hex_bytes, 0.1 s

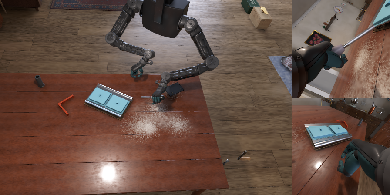R 28 1325 1178, 6 96 -27, -98 0 -21, 3, tips 17 34 106, 18 60 108, 6 43 74, -10 40 66. L 182 1298 895, 7 73 -68, 62 50 60, 0, tips 36 -61 104, 19 -34 73, 6 -33 72, -9 -30 66. Base. Camera 1419, 6 80 59, 100 -8 0

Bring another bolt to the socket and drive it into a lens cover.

800800800800800800F9A800800800800800800800800800800800800800800800800800800FFF8008008008008008008008008008008008008008008BC
